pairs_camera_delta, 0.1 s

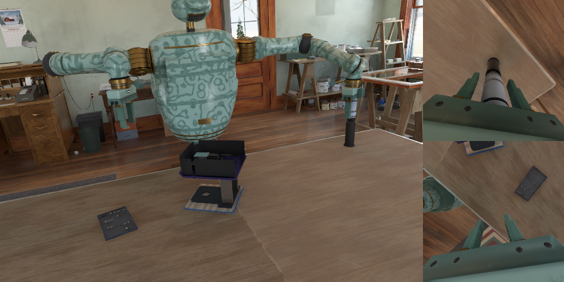R -292 -66 1039, 9 94 34, -27 35 -90, 45. L 614 -120 1310, 9 94 34, 70 -30 65, 61. Base. Camera 537, -9 -94 -34

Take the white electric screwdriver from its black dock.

R: position x=+0 y=+0 z=+0 rotation rx=+0.1 ry=+0.0 rz=+0.0 | L: position x=+0 y=+1 z=+1 | base forward=+0 left=+0 turn_left=+0.0
